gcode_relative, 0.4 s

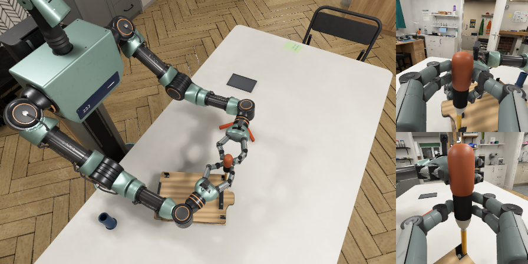R 663 27 200, 19 98 1, 98 -19 0, 22, tips 0 -19 144, 12 21 147, -12 20 146. L 665 43 248, 16 -99 1, -99 -16 2, 27, tips 0 22 144, 12 -22 146, -12 -22 146. Base. Camera 831 -374 1088, -32 46 -83, 86 51 -5

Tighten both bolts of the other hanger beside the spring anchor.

T1 G91 G1 X0.7 Y-0.3 Z4.7 A0.0 B0.0 C0.0 S7.7
T2 G91 G1 X0.3 Y-0.4 Z5.1 A0.0 B0.0 C0.0 S11.6
